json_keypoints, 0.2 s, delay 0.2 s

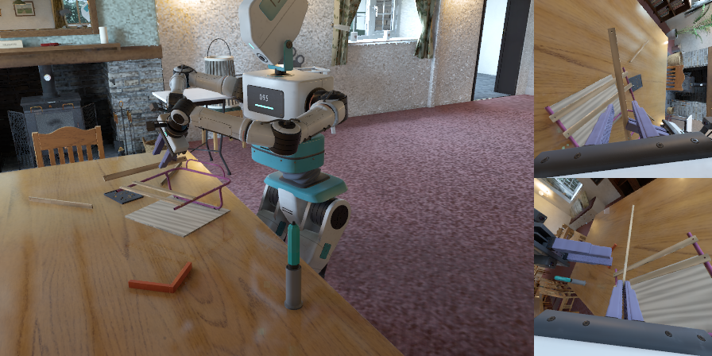R 459 -128 983, 47 63 -62, 0 -71 -71, 5. L 527 -84 1009, 0 -70 -71, 0 -71 70, 42. Base. Camera 1187 1276 1477, -59 -73 -35, -77 64 -2
{"right": {"points": [403.1, -202.8, 1058.2, 458.9, -118.9, 992.0, 459.0, -136.2, 974.6]}, "left": {"points": [526.7, 0.0, 1094.6, 527.2, -106.3, 1031.0, 526.9, -62.6, 987.7]}, "base": [0.0, 0.0, 0.000]}

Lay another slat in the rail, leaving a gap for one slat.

{"right": {"points": [403.3, -202.8, 1058.4, 459.1, -120.4, 990.6, 459.2, -134.6, 976.3]}, "left": {"points": [526.0, -6.9, 1087.5, 526.4, -113.2, 1023.9, 526.2, -69.5, 980.6]}}
